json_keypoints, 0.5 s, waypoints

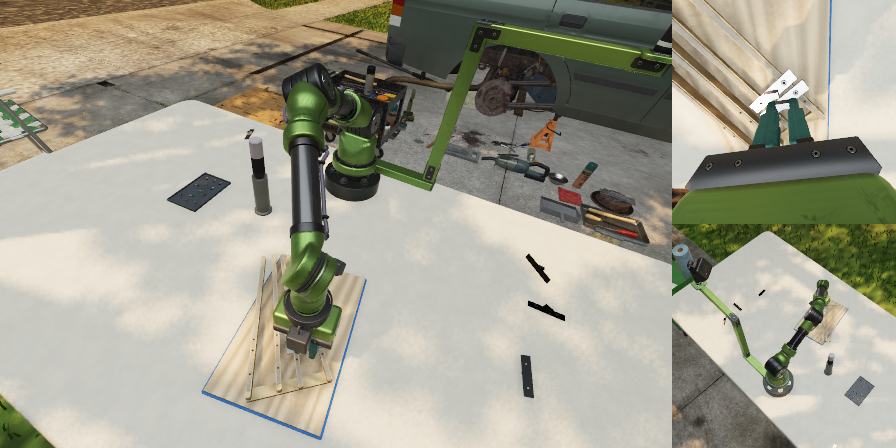R 521 159 37, 0 0 -100, -18 98 0, 17. Camera 721 275 562, -66 -29 -69, -47 88 8
{"arm": {"points": [521.4, 159.2, 157.2, 524.4, 140.9, 37.2, 517.7, 176.9, 37.1]}}

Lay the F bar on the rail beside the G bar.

{"arm": {"points": [521.7, 159.1, 157.2, 526.0, 133.2, 37.3, 516.6, 184.0, 37.1]}}
